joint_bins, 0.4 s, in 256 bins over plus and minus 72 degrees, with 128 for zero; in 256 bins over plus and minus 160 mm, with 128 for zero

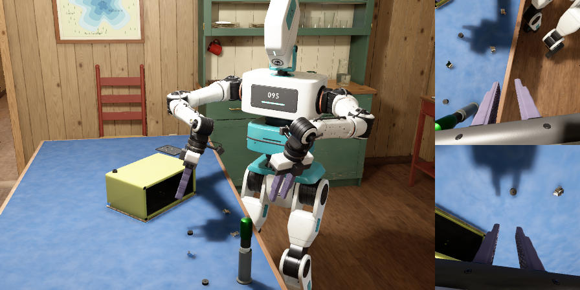R joints 86 20 -89 77 66 -90 119, 598 -143 148, 27 -21 -94, 87 48 14, 34. L joints 89 31 -80 53 105 -100 85, 564 215 219, -17 -32 -93, -87 49 -1, 31. Torso joints 358. Base. Camera 1767 703 829, -81 -48 -33, -51 86 1

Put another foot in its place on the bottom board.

119 107 118 107 118 133 114 67 128 128 128 128 128 128 128 62 129 128 128 128
